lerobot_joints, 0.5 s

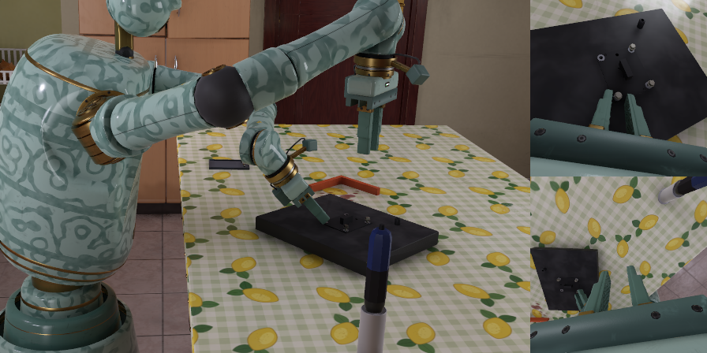R joints 139 51 -98 75 -132 144 7, 570 -380 293, 0 0 -100, -63 -78 0, 26. L joints 104 -6 -100 91 81 -110 -40, 565 -100 56, 67 4 -74, 6 -100 0, 20. Torso joints 164. Base. Camera 212 -1537 617, 15 94 -31, 99 -14 4
{"right_j1.pos": 139.2, "right_j2.pos": 51.1, "right_j3.pos": -98.3, "right_j4.pos": 74.9, "right_j5.pos": -132.1, "right_j6.pos": 144.1, "right_j7.pos": 6.6, "right_grip.pos": 24, "left_j1.pos": 104.2, "left_j2.pos": -6.4, "left_j3.pos": -99.5, "left_j4.pos": 90.8, "left_j5.pos": 80.8, "left_j6.pos": -110.2, "left_j7.pos": -40.0, "left_grip.pos": 18, "t1.pos": 164.3, "forward.pos": 0.0, "left.pos": 0.0, "turn_left.pos": 0.0}

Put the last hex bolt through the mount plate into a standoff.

{"right_j1.pos": 139.2, "right_j2.pos": 51.1, "right_j3.pos": -98.3, "right_j4.pos": 74.9, "right_j5.pos": -132.1, "right_j6.pos": 144.1, "right_j7.pos": 6.7, "right_grip.pos": 24, "left_j1.pos": 110.3, "left_j2.pos": -0.7, "left_j3.pos": -96.6, "left_j4.pos": 97.1, "left_j5.pos": 95.3, "left_j6.pos": -116.9, "left_j7.pos": -33.0, "left_grip.pos": 24, "t1.pos": 164.3, "forward.pos": 0.0, "left.pos": 0.0, "turn_left.pos": 0.0}
